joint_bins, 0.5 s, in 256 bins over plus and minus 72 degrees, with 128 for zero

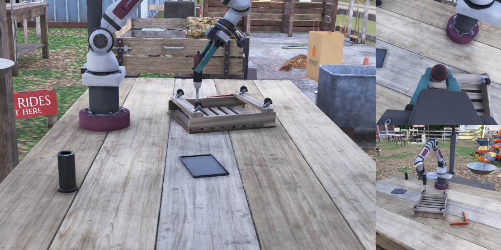R joints 0 33 88 -47 114 129, 310 -36 207, -56 -16 -82, -28 96 0, 29. Camera 271 -1607 475, 1 96 -28, 100 0 2

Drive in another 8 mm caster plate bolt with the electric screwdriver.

128 128 129 129 127 129 0
